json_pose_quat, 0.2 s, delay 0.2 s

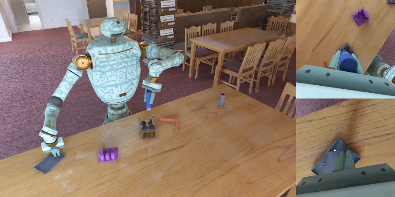R 371 -544 20, -24 1 -97, 4 100 0, 7. L 495 27 274, 12 -31 -94, -94 -35 0, 32. Base. Camera 1409 -492 930, -74 42 -52, 50 86 -2
{"right": {"position": [0.371, -0.544, 0.020], "rotation": [0.123, -0.021, -0.992, -0.001], "gripper": 0.007}, "left": {"position": [0.495, 0.027, 0.274], "rotation": [0.096, 0.808, -0.563, 0.141], "gripper": 0.032}, "base": [0.000, 0.000, 0.000]}

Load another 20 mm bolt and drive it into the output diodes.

{"right": {"position": [0.370, -0.544, 0.017], "rotation": [0.121, -0.020, -0.992, 0.000], "gripper": 0.009}, "left": {"position": [0.495, 0.027, 0.279], "rotation": [0.096, 0.808, -0.563, 0.142], "gripper": 0.000}}
